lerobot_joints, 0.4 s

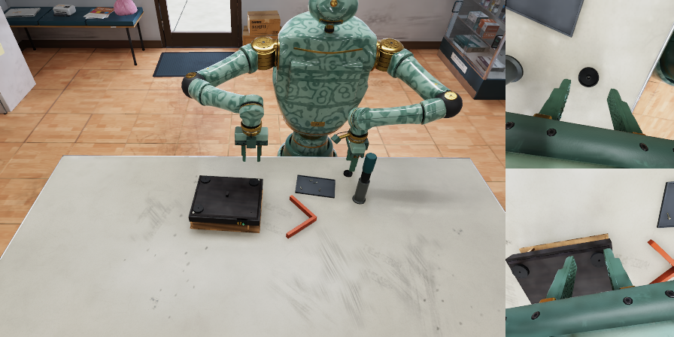R joints 87 58 -73 113 125 -120 -85, 471 -275 151, 0 0 -100, -1 100 0, 40. L joints 92 34 -100 124 -135 98 -27, 384 107 57, 0 0 -100, -100 -1 0, 54. Torso joints 248. Base. Camera 1440 -239 991, -73 -2 -68, -3 100 0
{"right_j1.pos": 86.8, "right_j2.pos": 57.6, "right_j3.pos": -72.6, "right_j4.pos": 113.4, "right_j5.pos": 125.3, "right_j6.pos": -120.3, "right_j7.pos": -85.2, "right_grip.pos": 37, "left_j1.pos": 92.5, "left_j2.pos": 33.9, "left_j3.pos": -100.4, "left_j4.pos": 123.9, "left_j5.pos": -135.3, "left_j6.pos": 97.9, "left_j7.pos": -27.4, "left_grip.pos": 49, "t1.pos": 247.6, "forward.pos": 0.0, "left.pos": 0.0, "turn_left.pos": 0.0}

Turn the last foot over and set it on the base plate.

{"right_j1.pos": 86.8, "right_j2.pos": 57.6, "right_j3.pos": -72.6, "right_j4.pos": 113.4, "right_j5.pos": 125.3, "right_j6.pos": -120.3, "right_j7.pos": -85.2, "right_grip.pos": 37, "left_j1.pos": 91.7, "left_j2.pos": 33.7, "left_j3.pos": -100.9, "left_j4.pos": 123.0, "left_j5.pos": -135.8, "left_j6.pos": 97.2, "left_j7.pos": -27.5, "left_grip.pos": 50, "t1.pos": 247.6, "forward.pos": 0.0, "left.pos": 0.0, "turn_left.pos": 0.0}
